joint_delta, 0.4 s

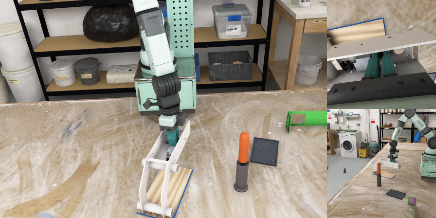R joints 4 37 15 124 -19 20 -47, 392 37 902, 1 5 -100, -95 30 0, 12. Camera 1247 88 1579, -84 -8 -54, -4 100 -8

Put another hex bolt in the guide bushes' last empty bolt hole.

R514477515501509523492510
